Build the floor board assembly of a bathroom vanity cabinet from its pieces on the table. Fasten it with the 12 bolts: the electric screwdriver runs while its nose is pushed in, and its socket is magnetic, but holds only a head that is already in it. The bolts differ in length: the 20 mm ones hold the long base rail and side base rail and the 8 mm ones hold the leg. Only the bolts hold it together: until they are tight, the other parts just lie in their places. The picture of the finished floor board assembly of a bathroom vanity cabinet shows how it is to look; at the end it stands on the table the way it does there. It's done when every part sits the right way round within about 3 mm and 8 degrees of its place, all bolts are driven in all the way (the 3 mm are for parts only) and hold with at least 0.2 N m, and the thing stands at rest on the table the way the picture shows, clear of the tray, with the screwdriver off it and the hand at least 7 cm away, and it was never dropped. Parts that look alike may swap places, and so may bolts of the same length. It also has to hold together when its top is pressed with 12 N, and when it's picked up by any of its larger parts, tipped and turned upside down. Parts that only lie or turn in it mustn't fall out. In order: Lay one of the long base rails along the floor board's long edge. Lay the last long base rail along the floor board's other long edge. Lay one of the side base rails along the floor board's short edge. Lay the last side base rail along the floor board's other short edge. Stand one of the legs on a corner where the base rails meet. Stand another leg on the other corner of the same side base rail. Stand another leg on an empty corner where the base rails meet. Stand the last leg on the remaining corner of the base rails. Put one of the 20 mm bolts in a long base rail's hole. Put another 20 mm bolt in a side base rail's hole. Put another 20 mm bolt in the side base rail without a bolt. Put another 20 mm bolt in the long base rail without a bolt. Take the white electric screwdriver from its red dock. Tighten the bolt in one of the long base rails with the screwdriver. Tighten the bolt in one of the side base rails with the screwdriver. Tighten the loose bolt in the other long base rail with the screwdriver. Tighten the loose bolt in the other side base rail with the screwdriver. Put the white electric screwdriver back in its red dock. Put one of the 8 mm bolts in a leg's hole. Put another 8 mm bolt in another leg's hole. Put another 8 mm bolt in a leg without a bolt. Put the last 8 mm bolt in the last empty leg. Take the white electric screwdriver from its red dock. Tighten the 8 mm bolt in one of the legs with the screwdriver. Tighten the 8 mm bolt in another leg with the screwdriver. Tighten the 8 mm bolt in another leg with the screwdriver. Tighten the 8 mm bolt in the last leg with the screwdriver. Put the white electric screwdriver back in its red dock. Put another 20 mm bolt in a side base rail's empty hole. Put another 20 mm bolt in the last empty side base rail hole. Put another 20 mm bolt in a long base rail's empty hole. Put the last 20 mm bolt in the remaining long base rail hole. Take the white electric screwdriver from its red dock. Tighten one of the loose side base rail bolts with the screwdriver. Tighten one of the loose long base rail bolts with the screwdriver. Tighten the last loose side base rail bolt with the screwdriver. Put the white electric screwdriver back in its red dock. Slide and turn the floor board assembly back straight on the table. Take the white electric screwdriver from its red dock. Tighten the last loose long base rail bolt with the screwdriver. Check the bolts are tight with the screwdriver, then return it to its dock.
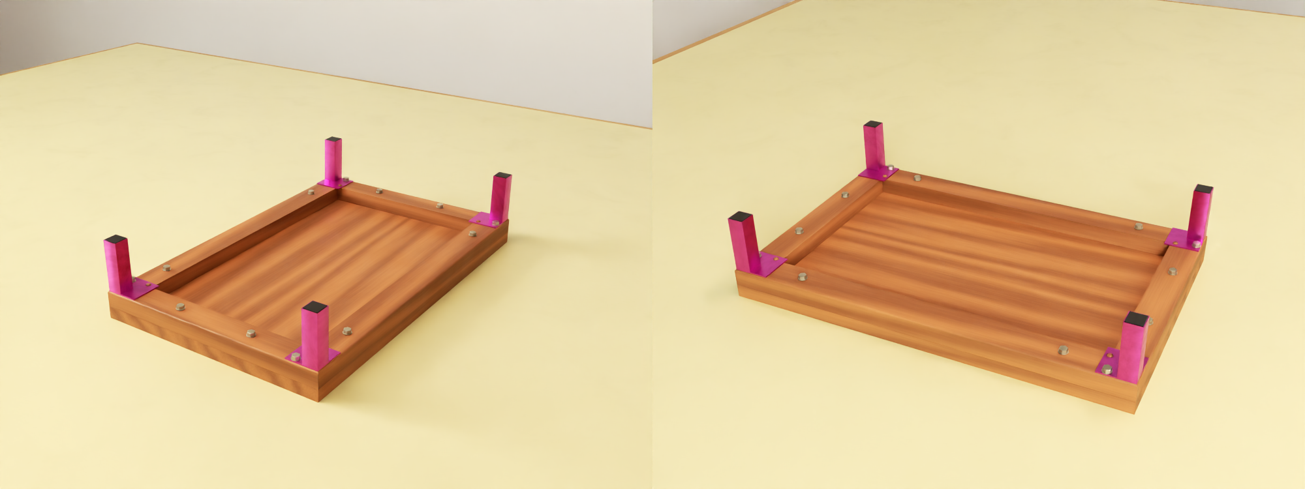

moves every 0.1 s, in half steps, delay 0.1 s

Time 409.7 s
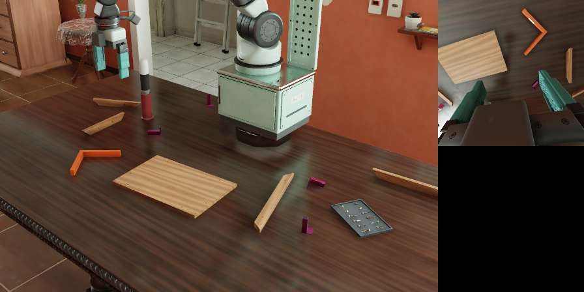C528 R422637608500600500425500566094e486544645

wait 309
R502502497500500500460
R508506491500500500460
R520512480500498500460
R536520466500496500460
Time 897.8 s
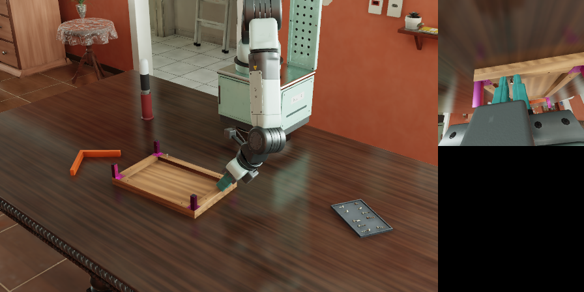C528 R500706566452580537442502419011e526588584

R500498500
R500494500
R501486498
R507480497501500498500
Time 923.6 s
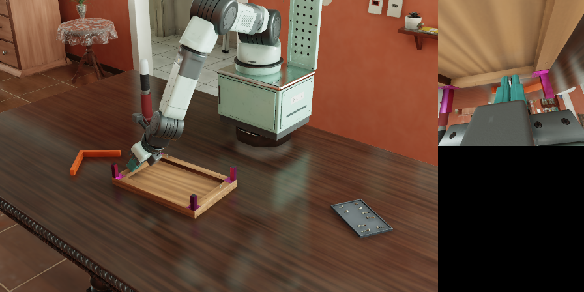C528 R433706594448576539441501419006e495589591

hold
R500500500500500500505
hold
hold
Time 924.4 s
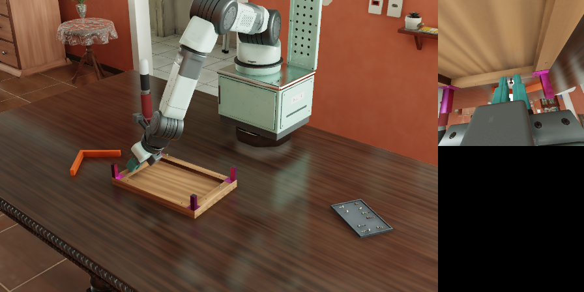C528 R433706594448576539441501419011e495589591

hold
hold
hold
hold
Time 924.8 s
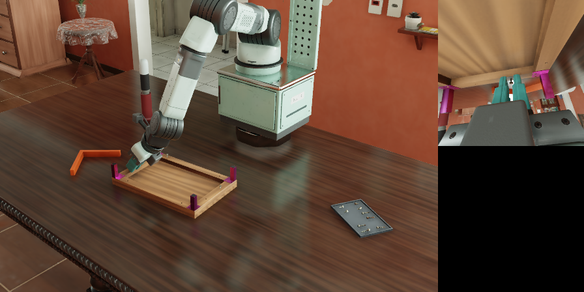C528 R433706594448576539441501419011e495589591

hold
hold
hold
hold
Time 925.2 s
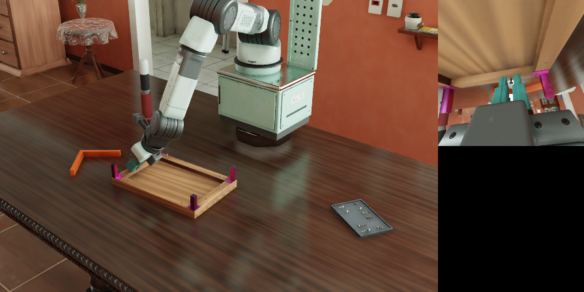C528 R433706594448576539441501419011e495589591

hold
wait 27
R500496500
R500490500
R507482497
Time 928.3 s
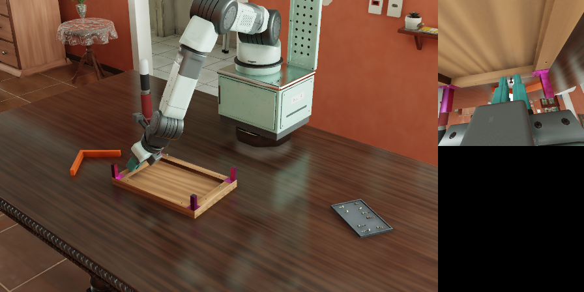C528 R433706594448576539441501419011e495589591

R513476494499498497500
R532474487497494493500
R548478481492492490500
R572488473490488486500
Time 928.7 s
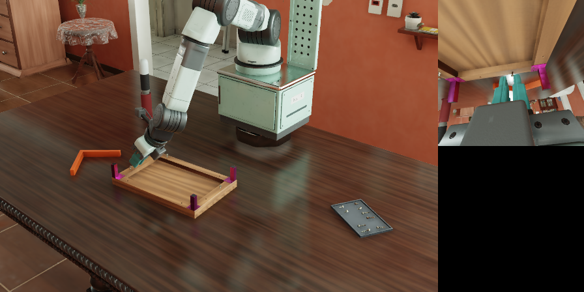C528 R437701592450578536444502417011e497584593

R586498470489486481500
R598502466488484478500
R598502466488484478500
R606504462488482475500
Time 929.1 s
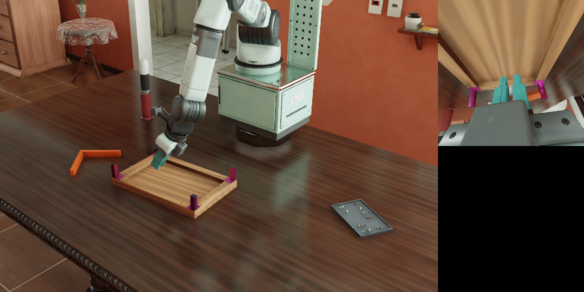C528 R455700586457587524453501412011e502575595

R603506462488482475503
R605506464490482475500
R607506465490482475500
R604504465490482475496
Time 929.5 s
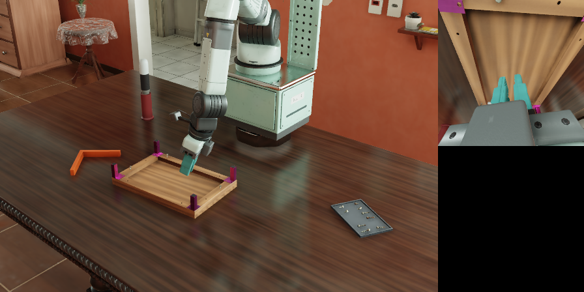C528 R477701578471595512465501406014e506570597

R603502467493482474500
R606502466493484474500
R607502465493484474500
R605502468493482474500
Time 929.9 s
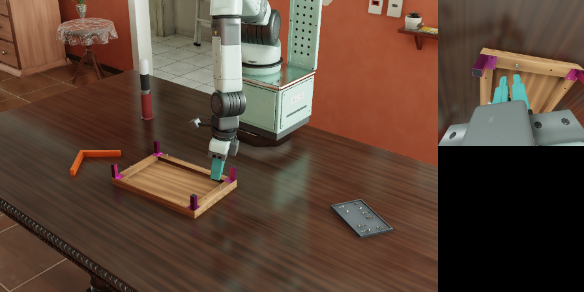C528 R498702571487599504477501403010e505568599

R605502468494482472500
R603502470496482473500
R605504471499482473500
R605504471499482473500
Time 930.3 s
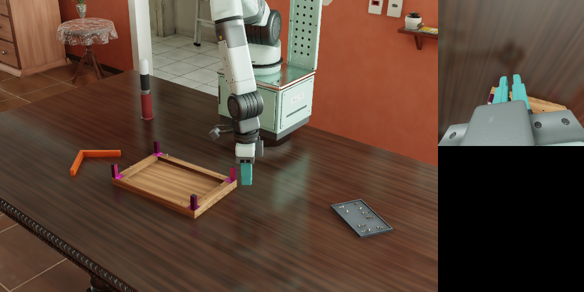C528 R520702564506600500490501400010e501571598

R603502470499484473500
R605500468499482473500
R605500468499482473500
R605500468501484472500
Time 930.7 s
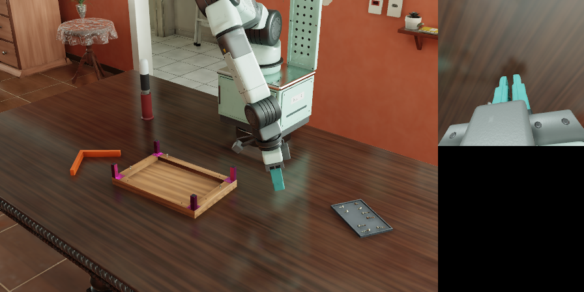C528 R542703558524597501503501400010e497579595

R606500469503484473500
R606498469503482473500
R608496473503482473500
R607496475503482473500
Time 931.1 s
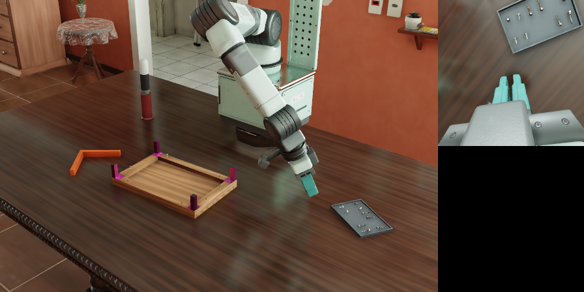C528 R564703551542591507516501401010e496593590

R604496477503484473500
R602496476505484474500
R593498475506484476500
R577506477506486480500
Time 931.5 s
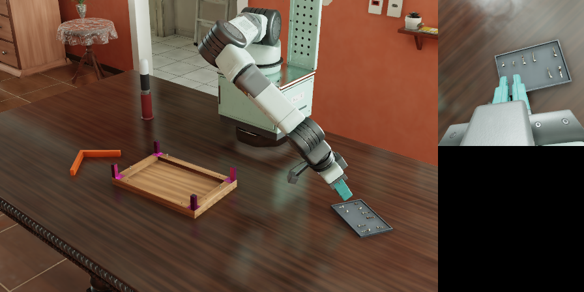C528 R586702546556581516528500404010e501609584

R558514481504490486500
R538520486502494489500
R519524493
R504522498
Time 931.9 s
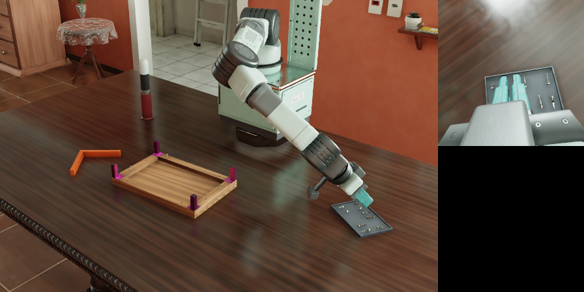C528 R596705542562575523534500406010e509622581

R500516500
R500508500
R500504500
hold
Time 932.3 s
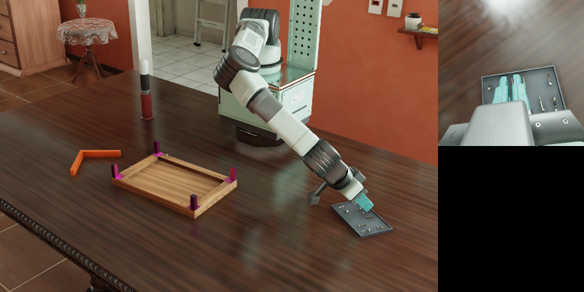C528 R597708542562575523534500406010e510625581

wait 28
R500502500
R500506500
R500510500
R499512502
R500514500
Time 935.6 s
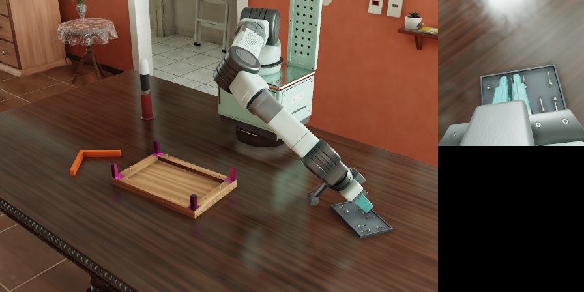C528 R597709542562575523534500406010e510626581

R498512499
R500508500
R500504500
hold
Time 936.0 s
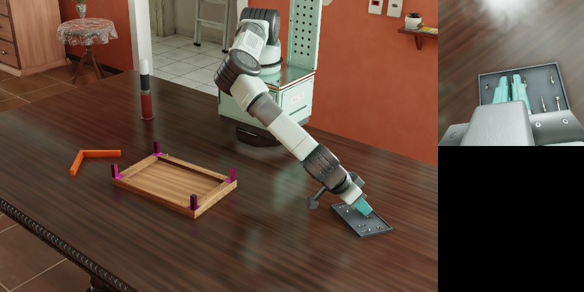C528 R596711542562575523534500406010e511628581

R500502500500500500497
hold
hold
R500502500500500500497
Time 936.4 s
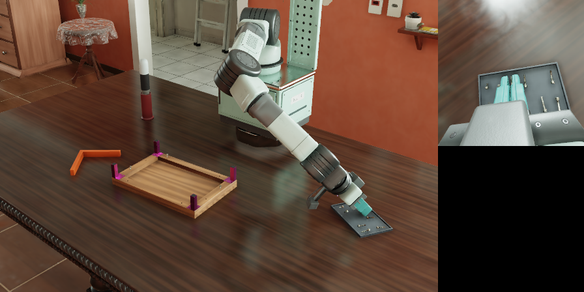C528 R596711542563575522534500406007e511628581

hold
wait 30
R500500500
R500494500
R498486499
